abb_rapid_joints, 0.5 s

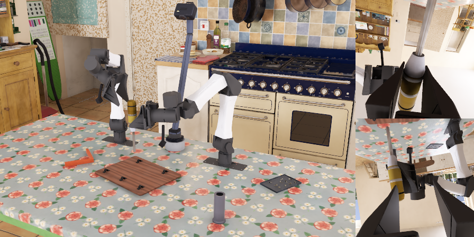R joints 21 0 72 77 36 -54, 317 -80 1073, 0 86 -51, -100 0 0, 64. L joints 22 -7 125 -21 35 -5, 380 21 1005, 22 -97 -6, 98 22 0, 36. Camera 1764 1012 1600, -83 -47 -32, -49 87 -1
T_ROB_R: MoveAbsJ [20.5,0.3,71.9,77.0,36.3,-53.5], vmax, fine, tool0;
T_ROB_R: g_MoveTo 64.0;
T_ROB_L: MoveAbsJ [22.3,-7.3,124.7,-21.3,35.2,-5.2], vmax, fine, tool0;
T_ROB_L: g_MoveTo 36.3;

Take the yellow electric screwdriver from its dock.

T_ROB_L: MoveAbsJ [30.2,-7.9,128.0,-22.7,31.0,-6.0], vmax, fine, tool0;
T_ROB_L: g_MoveTo 26.3;
